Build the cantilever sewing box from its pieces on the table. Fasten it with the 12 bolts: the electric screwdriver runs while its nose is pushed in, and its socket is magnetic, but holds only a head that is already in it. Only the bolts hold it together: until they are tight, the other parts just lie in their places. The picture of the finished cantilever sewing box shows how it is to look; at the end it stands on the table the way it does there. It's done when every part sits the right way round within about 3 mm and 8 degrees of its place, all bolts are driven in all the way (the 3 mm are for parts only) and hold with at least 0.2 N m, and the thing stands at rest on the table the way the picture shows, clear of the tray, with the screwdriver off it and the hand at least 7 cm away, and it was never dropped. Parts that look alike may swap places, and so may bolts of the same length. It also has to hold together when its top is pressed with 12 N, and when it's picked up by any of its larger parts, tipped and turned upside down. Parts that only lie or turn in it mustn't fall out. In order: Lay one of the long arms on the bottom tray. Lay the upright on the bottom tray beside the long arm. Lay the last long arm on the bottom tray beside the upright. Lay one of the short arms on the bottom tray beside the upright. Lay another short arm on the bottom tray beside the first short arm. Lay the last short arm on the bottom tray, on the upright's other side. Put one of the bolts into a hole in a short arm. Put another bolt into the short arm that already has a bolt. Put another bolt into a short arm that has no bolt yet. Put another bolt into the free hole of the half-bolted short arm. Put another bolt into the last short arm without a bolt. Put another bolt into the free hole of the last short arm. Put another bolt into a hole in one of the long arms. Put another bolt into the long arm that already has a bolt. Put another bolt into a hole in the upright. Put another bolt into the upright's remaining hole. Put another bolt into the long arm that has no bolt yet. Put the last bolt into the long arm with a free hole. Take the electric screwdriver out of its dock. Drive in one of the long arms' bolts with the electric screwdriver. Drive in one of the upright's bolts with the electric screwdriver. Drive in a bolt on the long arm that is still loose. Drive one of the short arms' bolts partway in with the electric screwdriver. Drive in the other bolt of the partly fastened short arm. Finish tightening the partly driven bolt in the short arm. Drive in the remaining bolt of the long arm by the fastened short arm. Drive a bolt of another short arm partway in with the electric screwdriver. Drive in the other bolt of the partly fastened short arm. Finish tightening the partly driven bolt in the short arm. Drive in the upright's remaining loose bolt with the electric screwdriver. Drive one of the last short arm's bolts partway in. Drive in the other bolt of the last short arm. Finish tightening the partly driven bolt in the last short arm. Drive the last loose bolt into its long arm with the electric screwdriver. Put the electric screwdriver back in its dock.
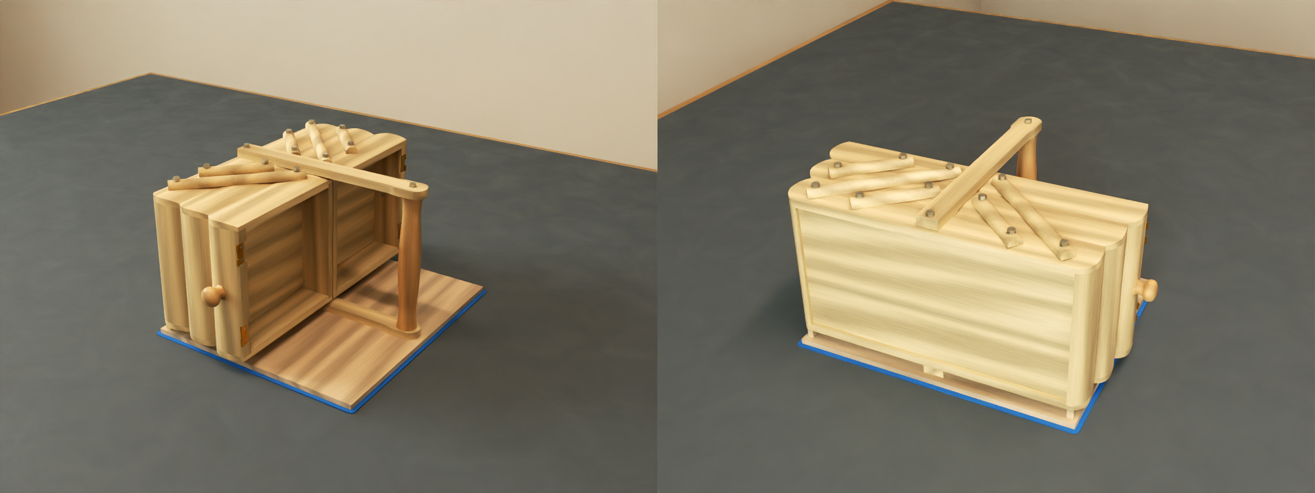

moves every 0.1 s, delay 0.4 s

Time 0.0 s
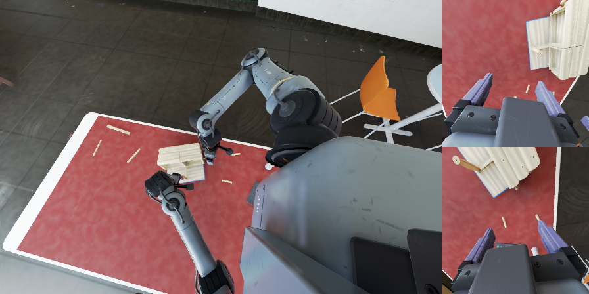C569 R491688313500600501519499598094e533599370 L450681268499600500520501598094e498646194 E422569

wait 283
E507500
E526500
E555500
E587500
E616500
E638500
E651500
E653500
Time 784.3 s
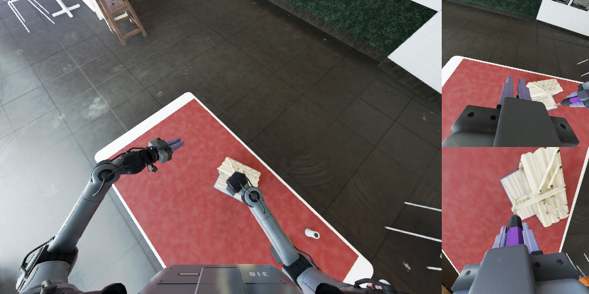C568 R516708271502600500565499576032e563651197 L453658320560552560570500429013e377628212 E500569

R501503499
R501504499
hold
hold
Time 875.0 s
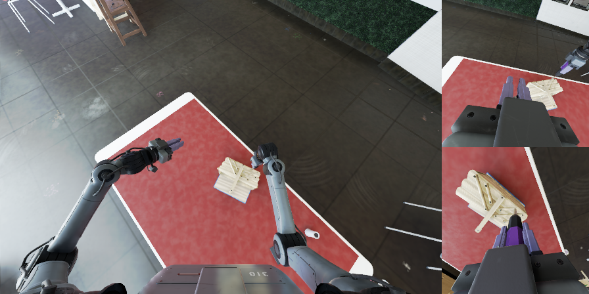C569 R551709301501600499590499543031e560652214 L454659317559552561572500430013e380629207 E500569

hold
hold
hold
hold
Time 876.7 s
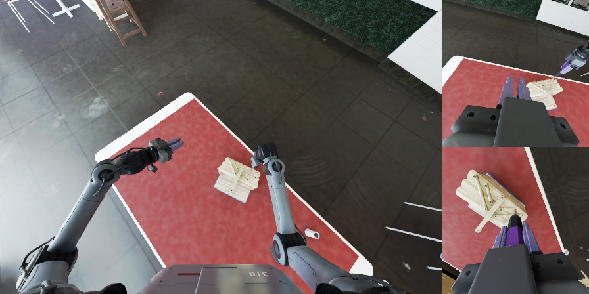C569 R551709301502600499590499543031e560652214 L454659317559552561572500430013e380629207 E500569

hold
R500503498
R500504498
hold
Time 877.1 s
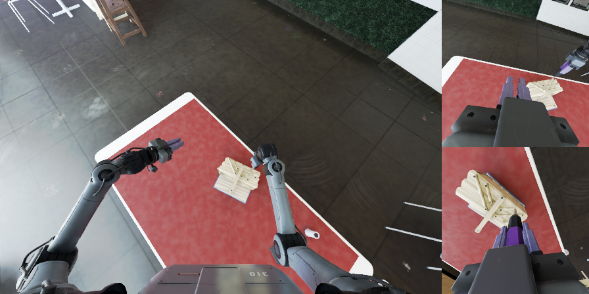C568 R550709303501600500591499541031e558652215 L453658320560552560570500429013e377628212 E500569

hold
hold
R500504498
hold
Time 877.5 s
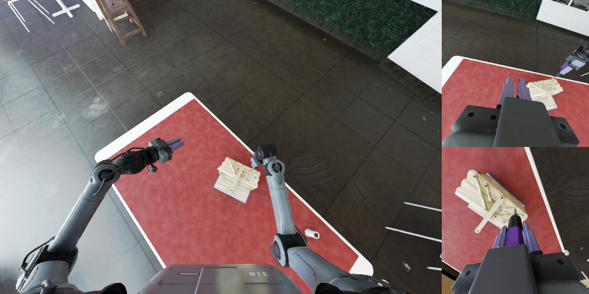C568 R550709303501600500591499541031e558652215 L453658320560552560570500429013e377628212 E500569

hold
hold
R500504498
hold
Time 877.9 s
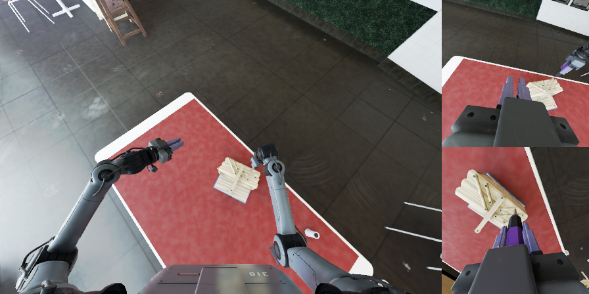C568 R550709303501600500591499541031e558652215 L453658320560552560570500429013e377628212 E500569

hold
R500504498
hold
hold
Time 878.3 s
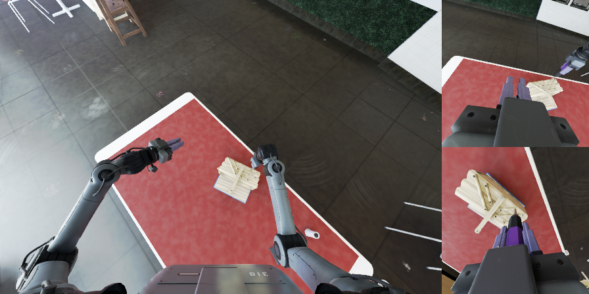C568 R550709303501600500591499541031e558652215 L453658320560552560570500429013e377628212 E500569

hold
hold
hold
hold
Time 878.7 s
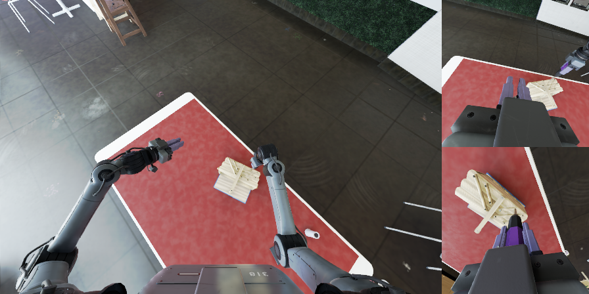C568 R550709303501600500591499541032e558652214 L453658320560552560570500429013e377628212 E500569

hold
hold
hold
hold
